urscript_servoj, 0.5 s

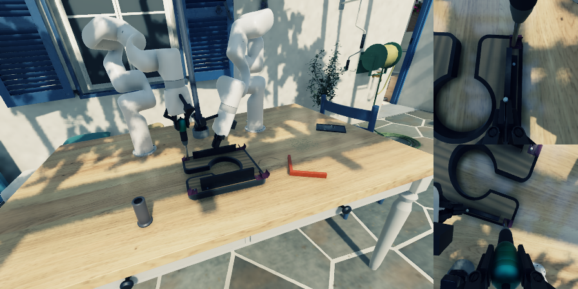R joints 24 -32 16 149 9 62 17, 291 -126 204, 1 0 -100, 27 -96 0, 36. L joints 21 -6 30 153 54 21 -88, 310 12 92, 0 -40 -91, -100 0 0, 2. Camera 1072 -183 487, -86 22 -46, 29 95 -8
servoj([0.4135, -0.5663, 0.2858, 2.6082, 0.1639, 1.0815, 0.3014]) # right
rq_move(151) # right
servoj([0.3629, -0.0973, 0.5257, 2.6621, 0.9428, 0.3748, -1.5312]) # left
rq_move(250) # left

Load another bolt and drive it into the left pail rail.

servoj([0.4121, -0.5675, 0.2819, 2.5836, 0.1606, 1.1140, 0.3015]) # right
rq_move(255) # right
servoj([0.3642, -0.0880, 0.5258, 2.6621, 0.9501, 0.3683, -1.5397]) # left
rq_move(255) # left
